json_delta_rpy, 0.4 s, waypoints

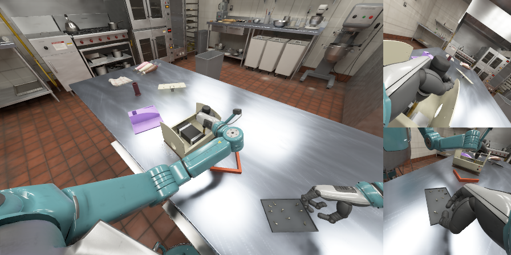R 408 -302 37, -47 15 -87, 31 95 0, 2, tips 18 34 106, 18 59 108, 7 43 74. L 660 144 157, 94 23 -25, 22 -97 -4, 0, tips 15 -43 122, 21 -47 125, 5 -42 122. Base. Head 21 45. Camera 177 30 527, 66 26 -70, 36 -93 0

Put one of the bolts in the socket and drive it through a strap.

{"right": {"position": {"x": -0.1, "y": 0.0, "z": 0.0}, "thumb": {"thumb_x": 0.1, "thumb_y": 0.5, "thumb_z": 0.0}, "index": {"index_x": 0.0, "index_y": -0.3, "index_z": -0.2}, "middle": {"middle_x": -0.1, "middle_y": 0.6, "middle_z": 0.1}}, "left": {"position": {"x": 0.4, "y": 3.2, "z": -0.1}, "rotation": {"roll": -0.1, "pitch": 0.3, "yaw": 0.0}, "thumb": {"thumb_x": 13.9, "thumb_y": -32.0, "thumb_z": -18.0}, "index": {"index_x": -4.0, "index_y": 34.5, "index_z": -23.8}, "middle": {"middle_x": 0.1, "middle_y": 7.3, "middle_z": -5.2}}, "head": {"pan": -0.1, "tilt": 0.0}}
